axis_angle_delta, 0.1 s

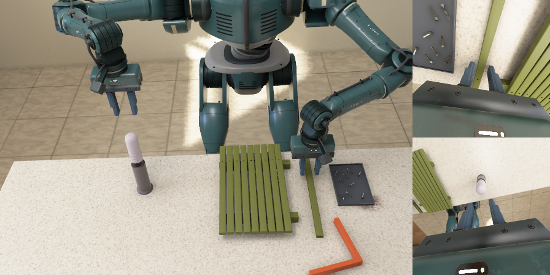R 468 -307 292, 0 0 -100, 2 -100 0, 34. L 444 168 26, 0 0 -100, 2 -100 0, 30. Base. Camera 1299 -4 986, -72 -9 -69, -5 100 -8

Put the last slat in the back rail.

left position: 0.0 0.1 -0.6
